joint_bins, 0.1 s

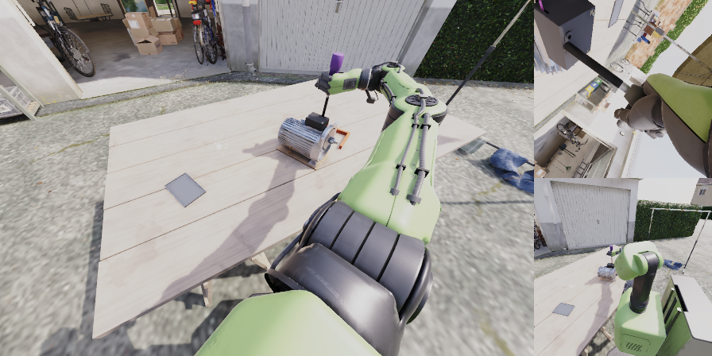R joints -9 90 31 81 -6, 428 -716 296, 96 -26 -8, 24 96 -12, 0, tips 27 62 118, 17 51 120, 6 38 70, -9 35 64. Torso joints 578. Base. Head -48 50. Camera 101 -56 569, 43 -48 -76, -74 -67 0

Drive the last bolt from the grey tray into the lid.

128 129 127 129 128 0 128 128 128 128 128 128 128 128 128 128 128 128 128 128 128 128 128 128
